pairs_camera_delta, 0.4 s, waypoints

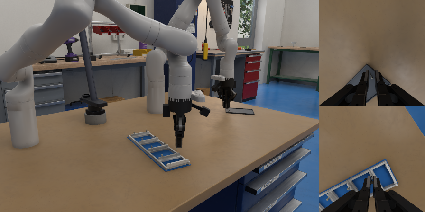R 64 111 877, -1 96 27, -1 27 -96, 5. L 360 -13 1429, 5 95 30, -50 -23 83, 13. Camera 408, 1 -96 -26

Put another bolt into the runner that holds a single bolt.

R: position x=+0 y=+0 z=+1 grip=-5 | L: position x=+0 y=+4 z=+1
